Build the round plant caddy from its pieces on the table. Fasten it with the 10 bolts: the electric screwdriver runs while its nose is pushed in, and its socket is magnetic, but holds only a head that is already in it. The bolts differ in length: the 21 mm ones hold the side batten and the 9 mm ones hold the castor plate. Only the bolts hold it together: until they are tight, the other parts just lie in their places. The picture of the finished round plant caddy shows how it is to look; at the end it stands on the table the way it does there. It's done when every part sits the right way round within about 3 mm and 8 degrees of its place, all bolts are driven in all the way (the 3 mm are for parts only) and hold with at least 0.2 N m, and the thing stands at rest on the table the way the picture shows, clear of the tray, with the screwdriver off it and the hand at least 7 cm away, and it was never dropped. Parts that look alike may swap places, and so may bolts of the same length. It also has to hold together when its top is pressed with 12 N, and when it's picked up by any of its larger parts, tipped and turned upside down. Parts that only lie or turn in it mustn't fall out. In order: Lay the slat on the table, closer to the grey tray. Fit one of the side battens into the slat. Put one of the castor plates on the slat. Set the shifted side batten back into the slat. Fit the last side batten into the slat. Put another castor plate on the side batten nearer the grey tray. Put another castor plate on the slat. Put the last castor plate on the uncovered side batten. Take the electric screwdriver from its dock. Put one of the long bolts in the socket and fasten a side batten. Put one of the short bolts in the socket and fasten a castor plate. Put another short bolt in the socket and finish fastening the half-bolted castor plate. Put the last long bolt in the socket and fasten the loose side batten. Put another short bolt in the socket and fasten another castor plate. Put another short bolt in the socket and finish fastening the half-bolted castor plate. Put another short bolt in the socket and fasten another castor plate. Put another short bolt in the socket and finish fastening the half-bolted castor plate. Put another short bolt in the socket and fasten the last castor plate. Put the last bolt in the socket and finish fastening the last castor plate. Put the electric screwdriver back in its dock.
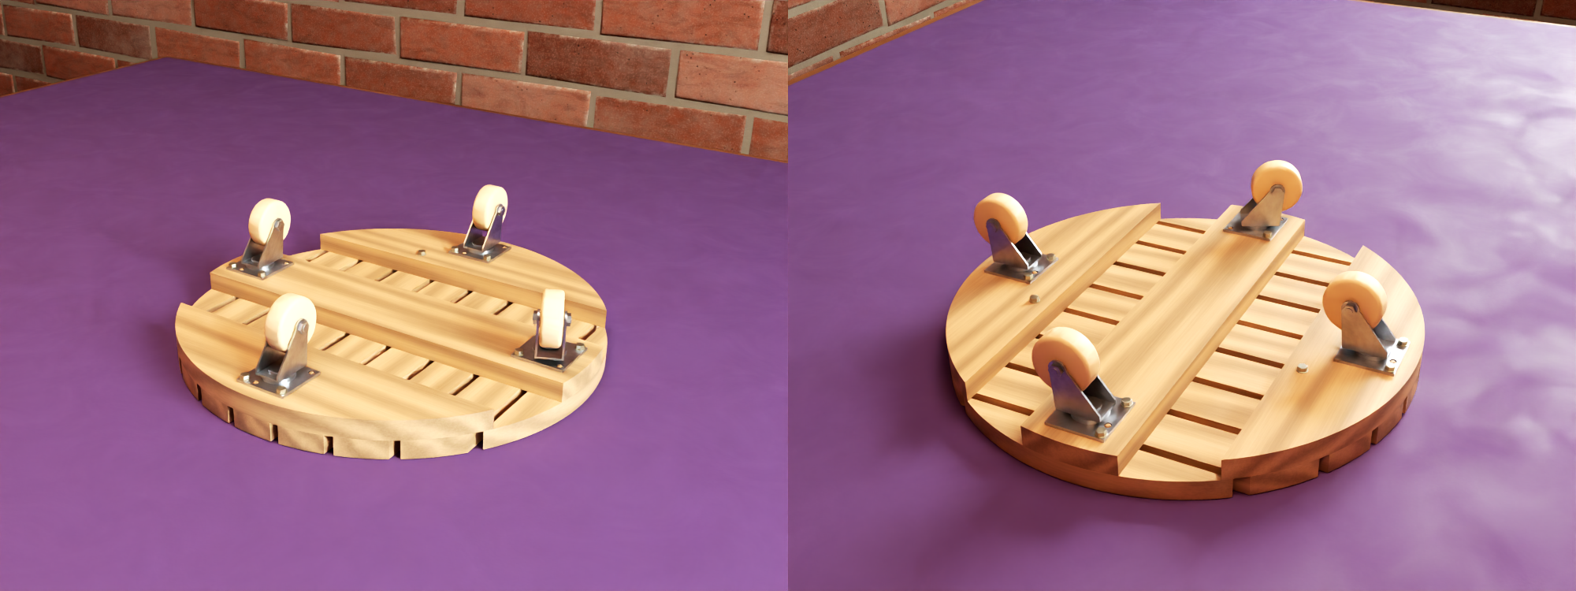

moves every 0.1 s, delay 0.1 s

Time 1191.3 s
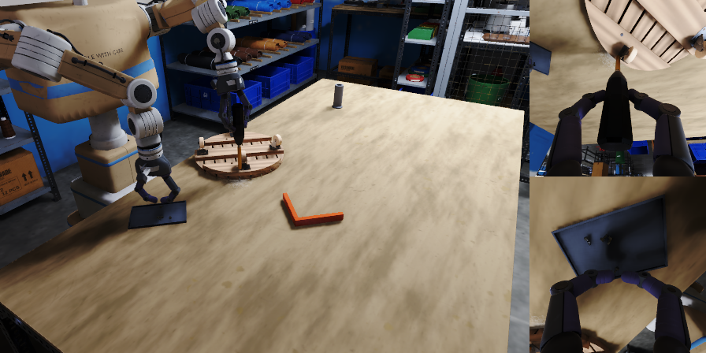C531 R427647461500600501401500512008t500487630i500512631e383543449 L480606502519594473571505570026t500520645i500478645e454529570

hold
hold
L498502502
hold
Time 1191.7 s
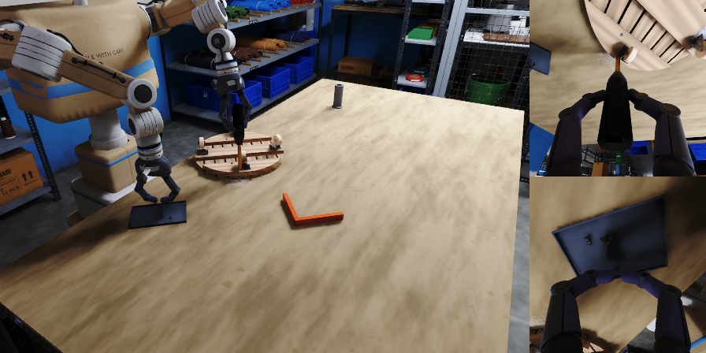C531 R427647461500600501401500512008t500487630i500512631e383543449 L480606502519594473571505570026t500520645i500478645e454529570

hold
Le500510496
L499502502
hold
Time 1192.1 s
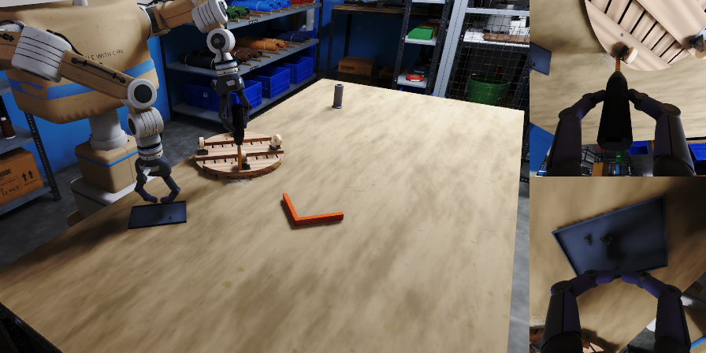C531 R427647461500600501401500512008t500487630i500512631e383543449 L480606502519594473571505570026t500520645i500478645e454530570

hold
L499502502
hold
L499502501i500546473
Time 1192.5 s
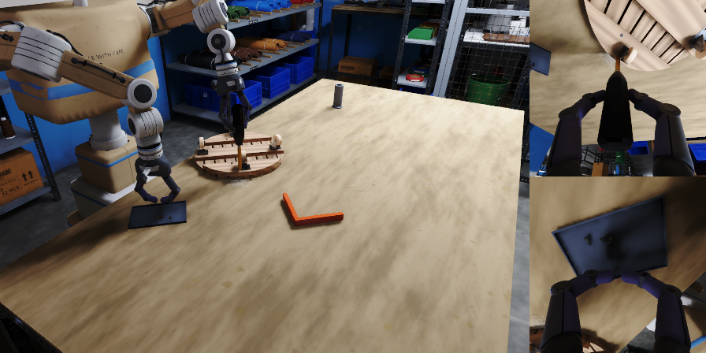C531 R427647461500600501401500512008t500487630i500512631e383543449 L480607502519594473571505570026t500520645i500478645e454531570

hold
L498502502
hold
L499503502
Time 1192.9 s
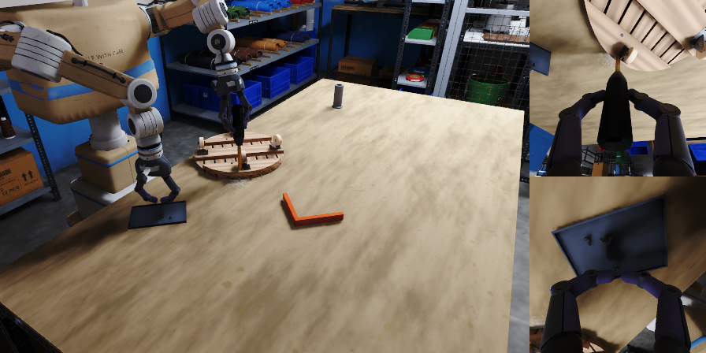C531 R427647461500600501401500512008t500487630i500512631e383543449 L480607502519594473571505570026t500520645i500478645e454531570

hold
hold
hold
hold
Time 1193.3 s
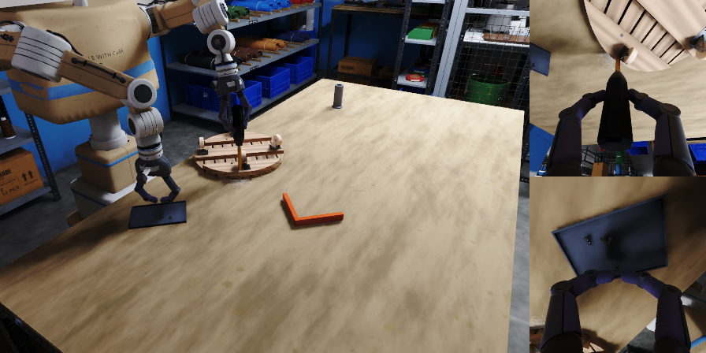C531 R427647461500600501401500512008t500487630i500512631e383543449 L480607502519594473571505570026t500520645i500478645e454531570

hold
hold
L499503502
hold
